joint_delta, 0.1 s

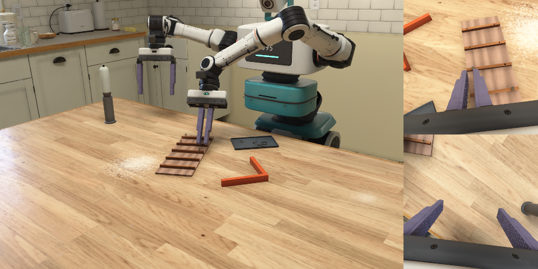R joints 136 73 -121 116 -76 83 13, 424 -328 889, 21 11 -97, 46 -89 0, 117. L joints 116 -5 -124 87 -94 72 117, 551 13 803, 52 25 -81, 45 -90 1, 12. Torso joints 205. Base. Camera 1455 799 1275, -71 -62 -35, -65 76 -3

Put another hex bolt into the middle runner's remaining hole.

L504546539501577522396503 B500500500
